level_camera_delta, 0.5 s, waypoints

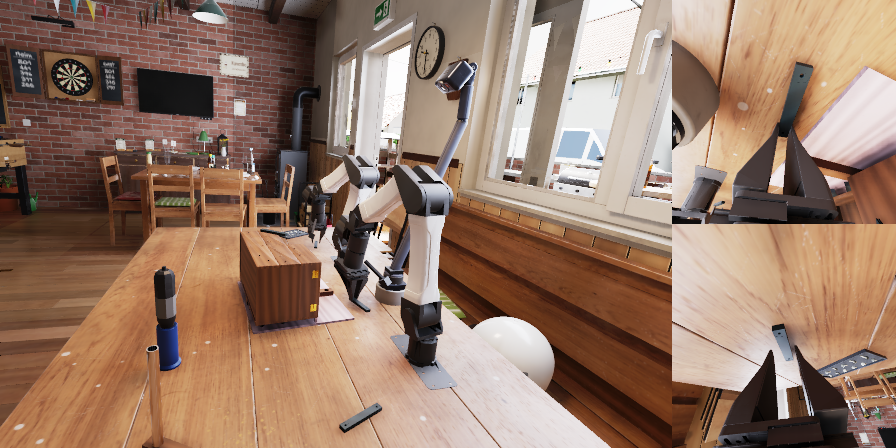R -55 455 1492, -1 87 48, -100 0 -3, 28. L 88 463 968, -12 97 20, -84 0 -53, 13. Camera 483, 2 24 97, 100 -7 0

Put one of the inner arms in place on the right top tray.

R500501500 L501507498499500500490
